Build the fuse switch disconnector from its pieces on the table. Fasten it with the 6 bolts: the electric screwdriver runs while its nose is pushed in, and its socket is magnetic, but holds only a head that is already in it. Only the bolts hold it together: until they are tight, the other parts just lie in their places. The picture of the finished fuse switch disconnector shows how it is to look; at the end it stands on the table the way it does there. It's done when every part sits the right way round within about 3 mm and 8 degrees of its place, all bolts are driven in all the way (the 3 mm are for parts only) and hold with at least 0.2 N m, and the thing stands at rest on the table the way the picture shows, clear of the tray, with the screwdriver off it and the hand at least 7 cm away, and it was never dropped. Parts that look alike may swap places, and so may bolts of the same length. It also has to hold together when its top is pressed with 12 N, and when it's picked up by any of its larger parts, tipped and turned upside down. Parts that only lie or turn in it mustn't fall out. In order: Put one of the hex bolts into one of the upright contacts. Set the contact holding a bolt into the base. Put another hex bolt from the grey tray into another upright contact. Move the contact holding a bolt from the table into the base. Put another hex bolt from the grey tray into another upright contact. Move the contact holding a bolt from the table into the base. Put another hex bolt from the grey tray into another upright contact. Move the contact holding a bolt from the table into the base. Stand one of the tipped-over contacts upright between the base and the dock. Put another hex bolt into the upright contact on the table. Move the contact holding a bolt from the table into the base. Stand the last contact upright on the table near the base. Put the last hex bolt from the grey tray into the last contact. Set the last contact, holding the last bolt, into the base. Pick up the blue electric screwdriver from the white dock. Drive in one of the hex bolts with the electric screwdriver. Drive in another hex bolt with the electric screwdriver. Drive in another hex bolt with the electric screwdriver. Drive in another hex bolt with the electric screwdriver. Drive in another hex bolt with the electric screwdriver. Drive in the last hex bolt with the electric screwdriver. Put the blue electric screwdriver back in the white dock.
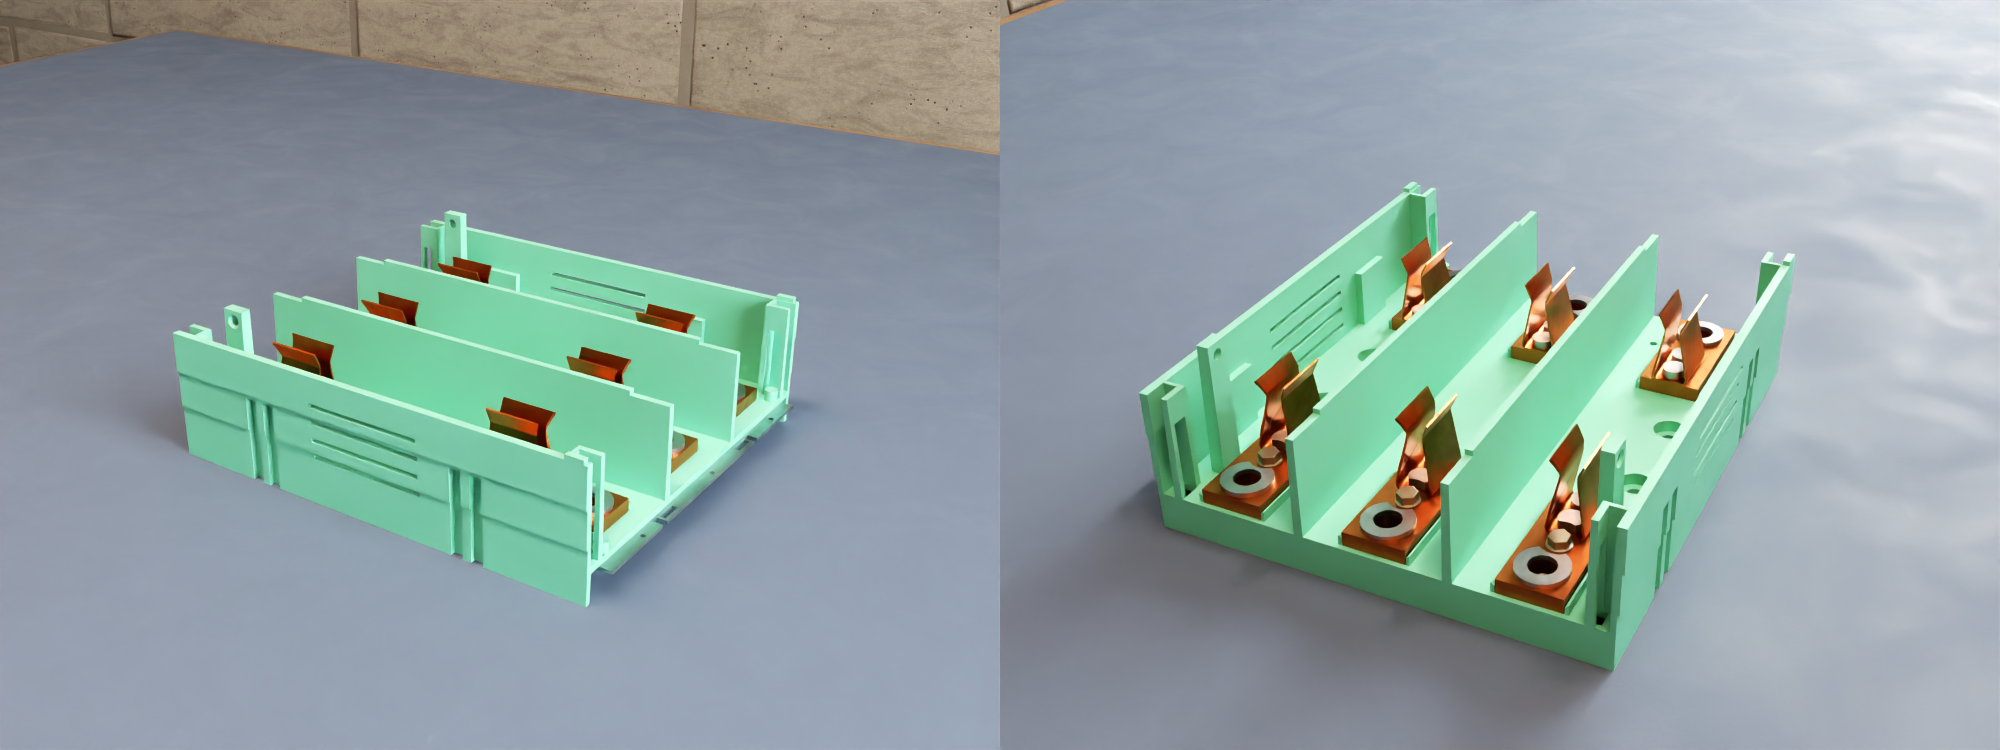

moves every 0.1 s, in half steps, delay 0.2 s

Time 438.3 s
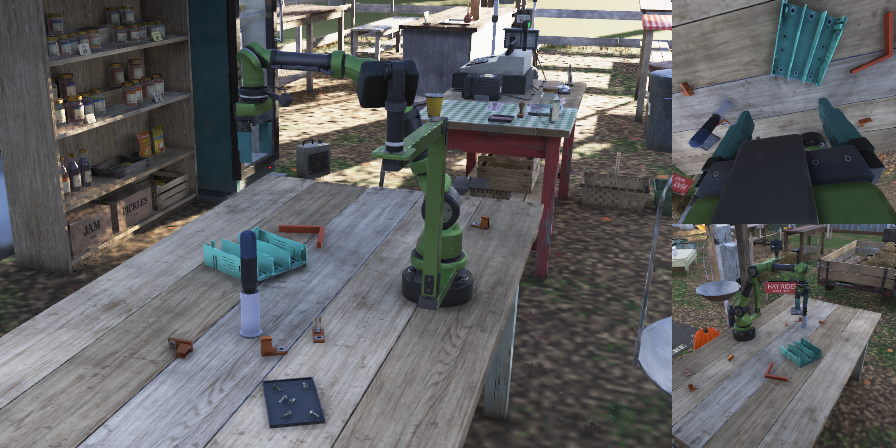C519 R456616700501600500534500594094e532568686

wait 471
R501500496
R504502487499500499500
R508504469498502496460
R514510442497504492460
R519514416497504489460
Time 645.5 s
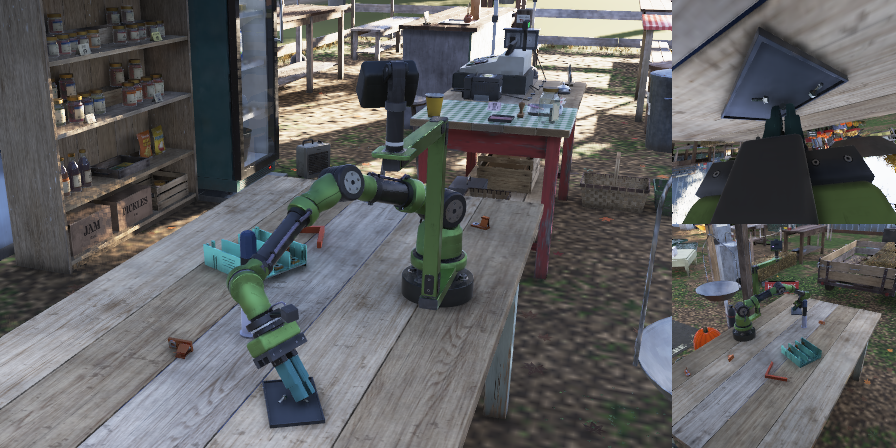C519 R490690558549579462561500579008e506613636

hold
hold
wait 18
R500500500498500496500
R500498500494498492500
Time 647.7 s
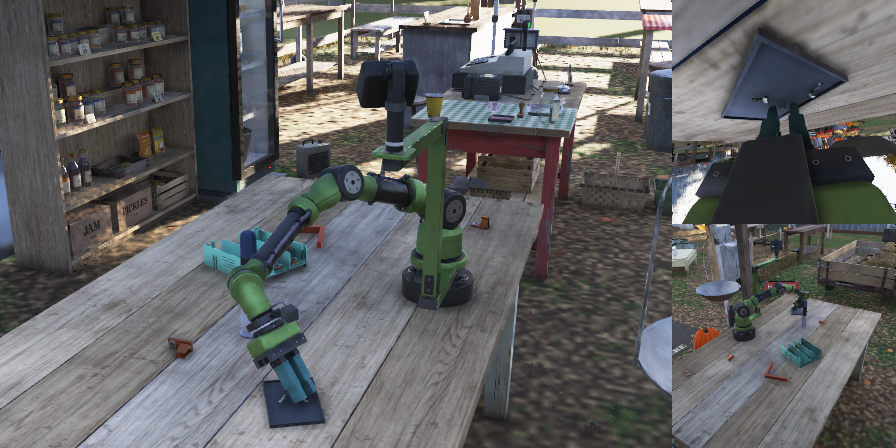C519 R490690558549579462561500579017e506613636

R499498501488496483500
R499496501481496476500
R497496503480496472500
R497496503478498471500
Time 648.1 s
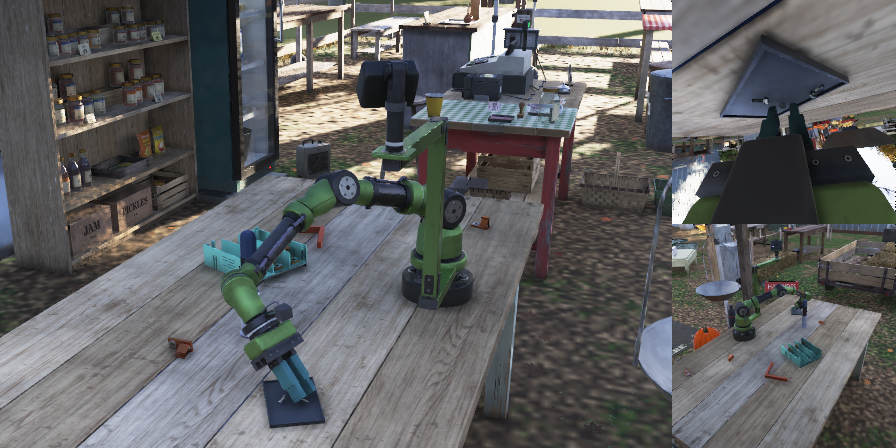C519 R490689558557571459559499580017e503616637

R497498503481500474500
R496500502485500481500
R499502499491500489500
hold
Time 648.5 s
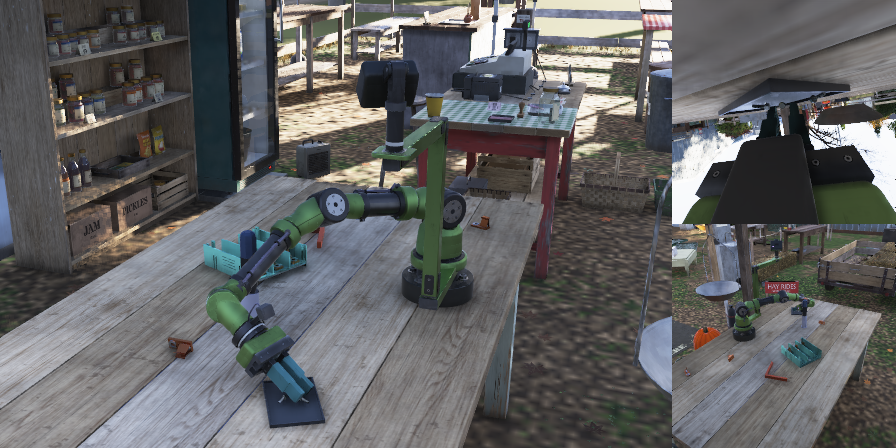C519 R489688558569552450558500581017e498627640

R503502500
R501502501500500500483
hold
hold
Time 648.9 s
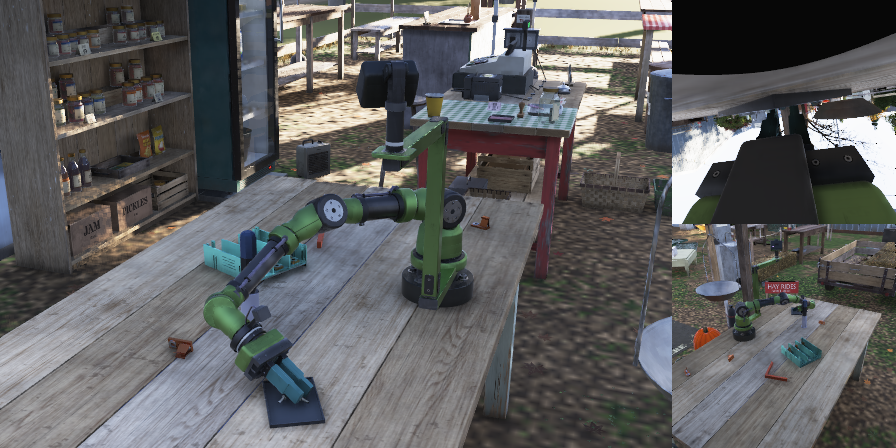C519 R489689558571548449558500581017e497630640

hold
hold
hold
hold
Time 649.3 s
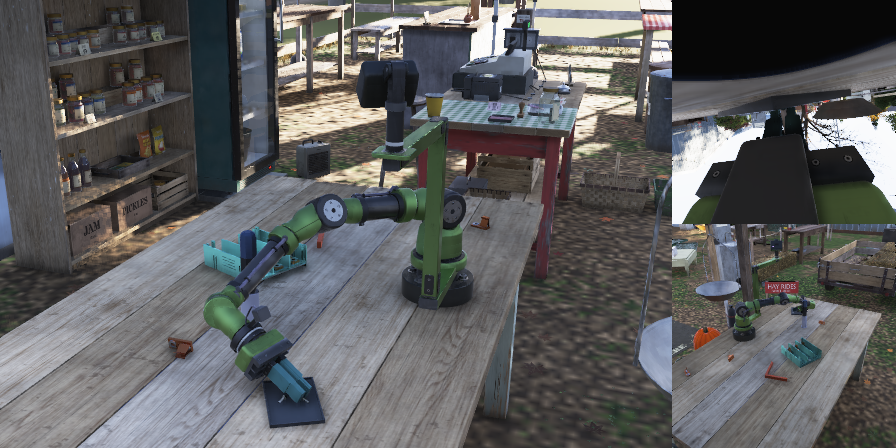C519 R489689558571548449559500581008e497630641

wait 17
R500492500
R500482500
R499462499501502501500
R497442500501504501500
R493420502503510503500
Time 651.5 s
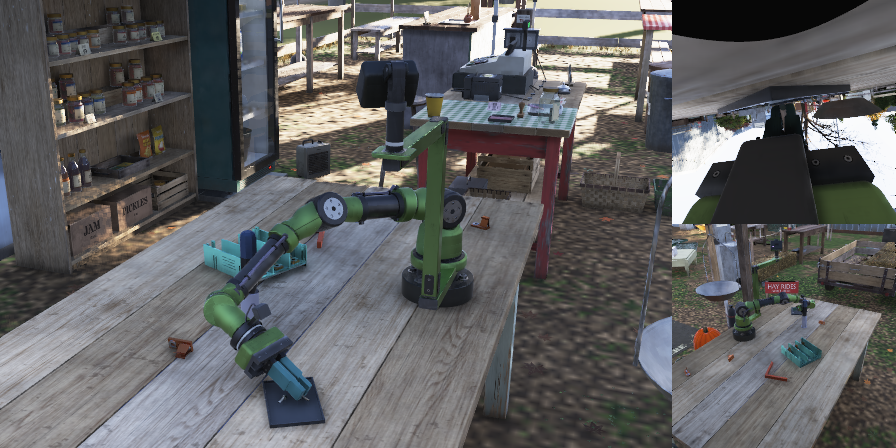C519 R489687558571548449559500581008e497629641

R489406500504514504500
R472406512504516504500
R454416531504516504500
R439432547506518506500
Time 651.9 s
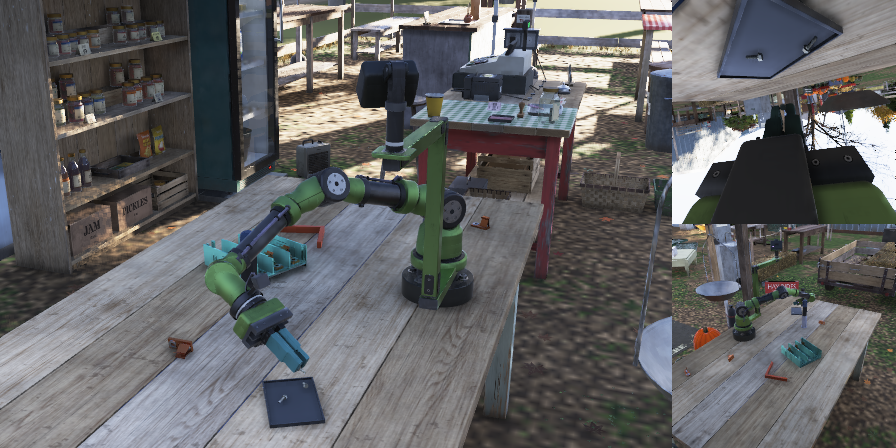C519 R488671558566551445564500577008e499615645

R431450555506520506500e495466545
R425464564506520506500
R425472570506520506500
R427476574507520504500
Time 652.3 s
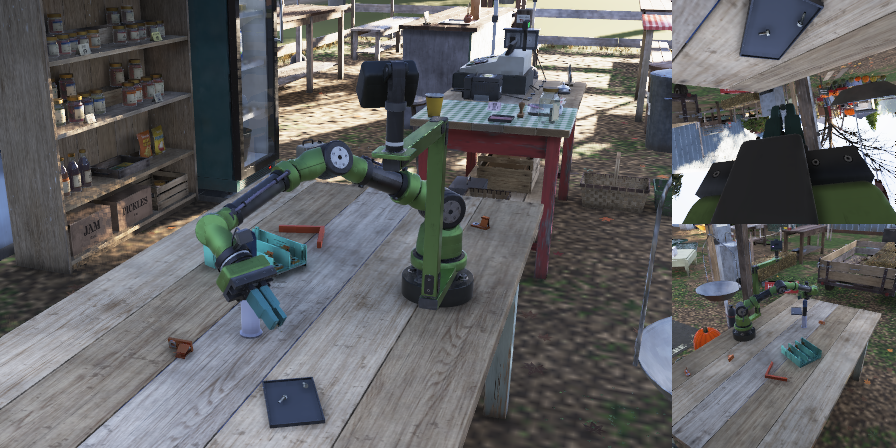C519 R476656567556556439574500567008e500604653

R428480578507520504500
R431482581509520505500
R433486582509522505500
R434488584509522505500
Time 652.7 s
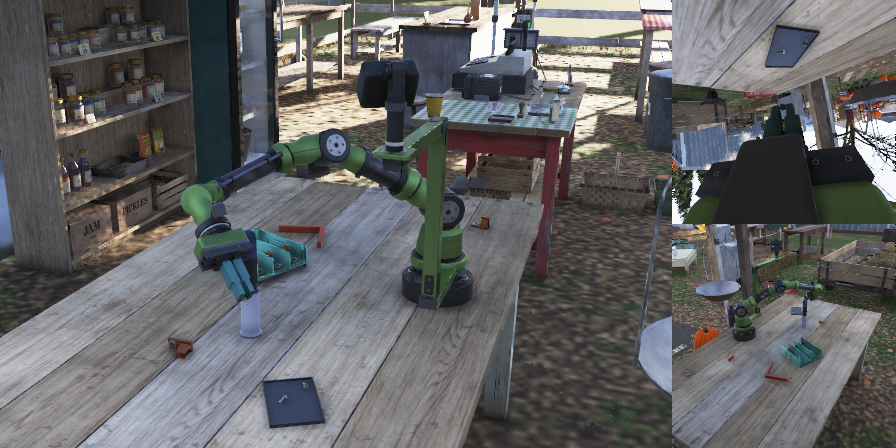C519 R460651584544561434583500555008e499599662

R435490588509522505500
R441492590510522504500
R448492589509522503500
R453494590509524503500
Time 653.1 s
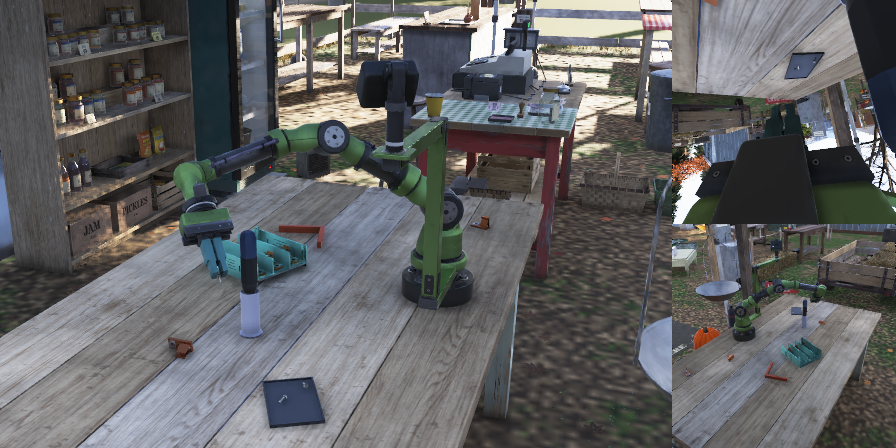C519 R445648602530567432591500541008e499596671

R455494596510524504500
R458494601511524503500
R464496604510524501500
R468496605510524501500
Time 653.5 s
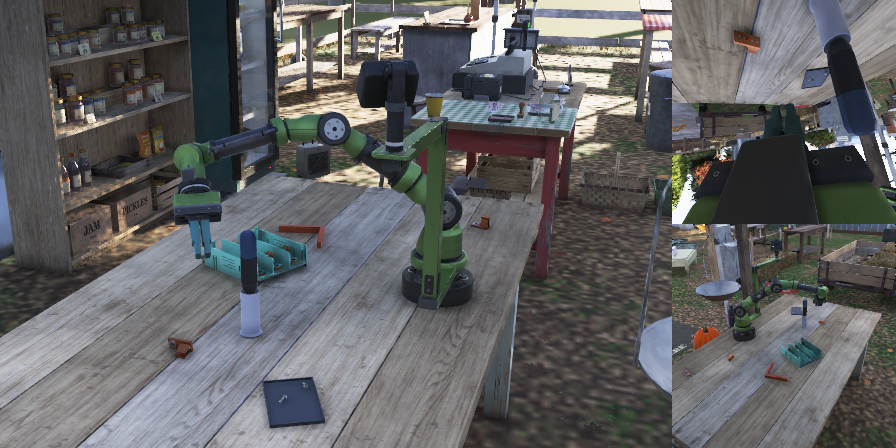C519 R435646622517572432597500524008e501593678

R470496607513524501500
R473496607513526501500
R477496608511526500500
R484498606510526498500
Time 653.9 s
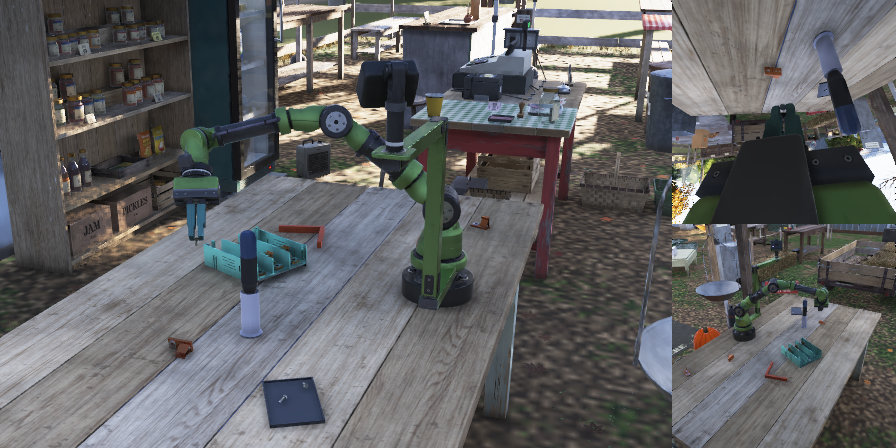C519 R428645645504577437600499506008e503590686

R490498606511524500500
R495498609511526500500
R500500610511526497500
R504500612511526497500
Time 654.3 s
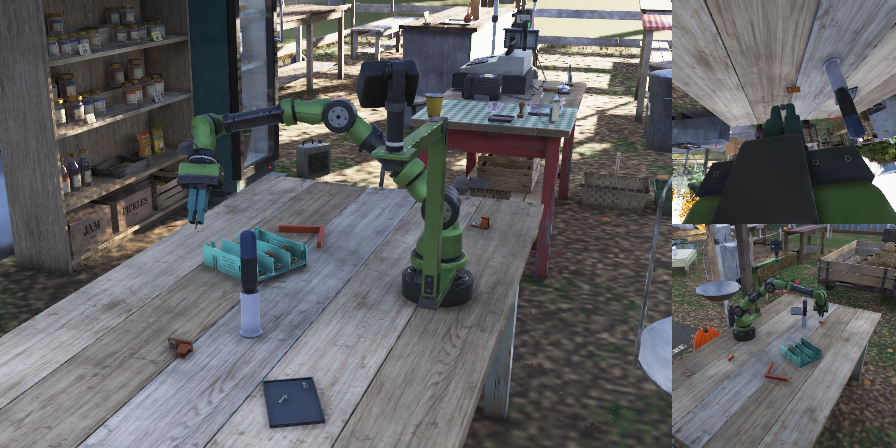C519 R424645669493582443599500487008e506588692

R508498610511526497500
R514498610511526497500
R518498609511526497500
R524498608511526494500
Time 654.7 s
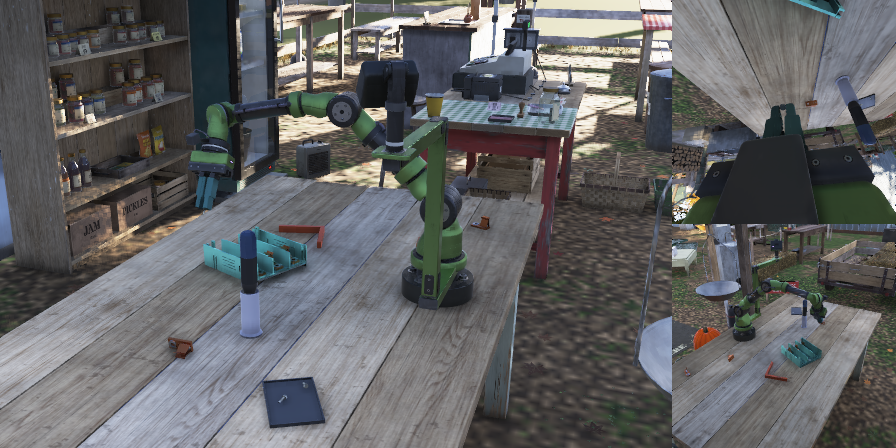C519 R425644693484587453594500467008e509586698

R529500605511526494500
R532500605508526494500
R535500605510526493500
R539500604510526493500
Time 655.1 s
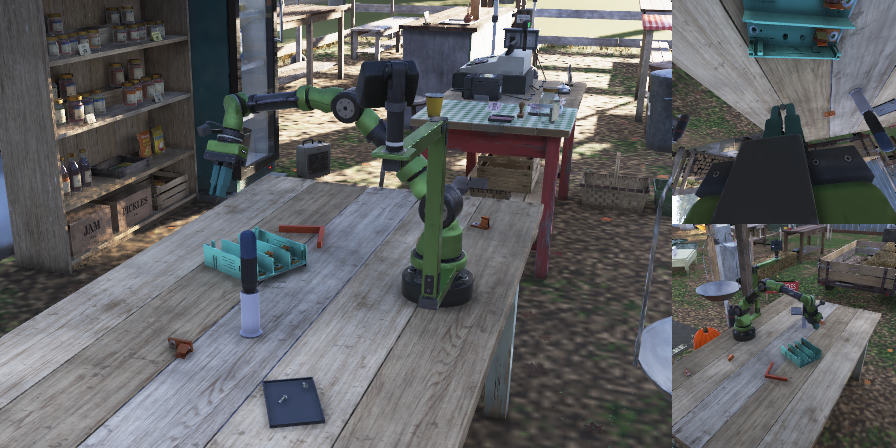C519 R431644716479591463586500449008e513585703

R545500601510528493500
R549500599510528493500
R553502598508526491500
R559500595508526491500
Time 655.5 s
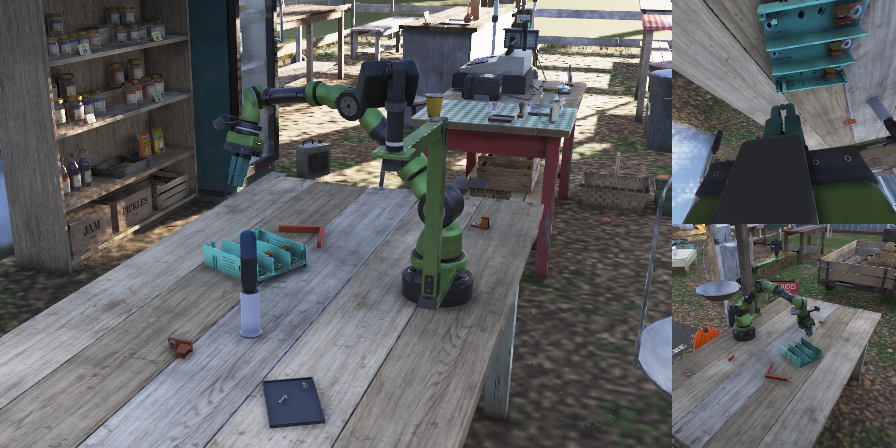C519 R439644739477594474574499433008e516584708

R561500589508526491500
R566500585507526490500
R574502582507526490500
R577500579505526491500
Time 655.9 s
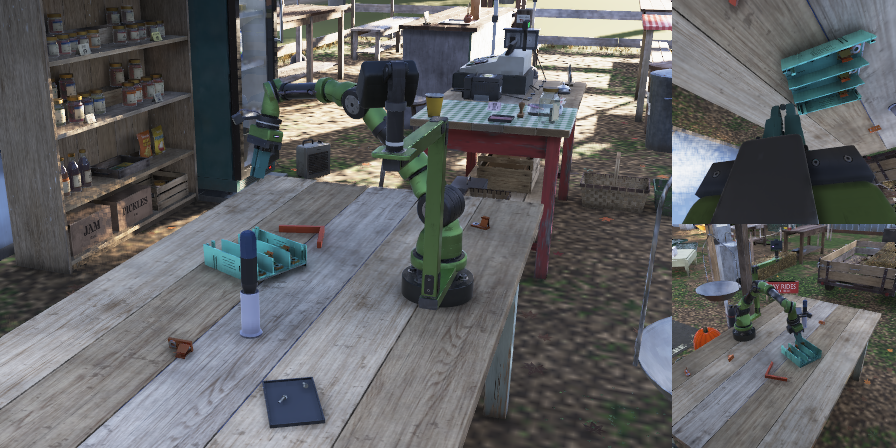C519 R452644759479597484559500420008e519584713

R577498576505526491500
R579502573505526489500
R582506570505526489500
R585506567504526490500
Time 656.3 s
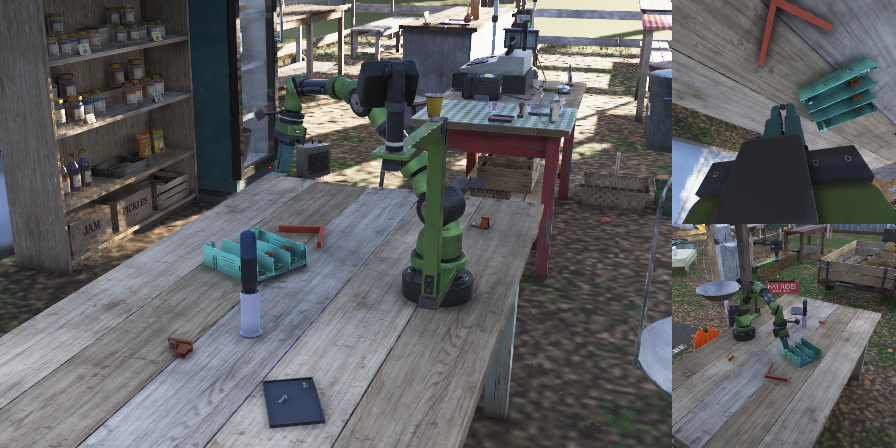C519 R468644776483598492542500409008e523584717

R589504563503526489500
R593502562503526489500
R595502557503526489500e527504526
R597502552503524489500
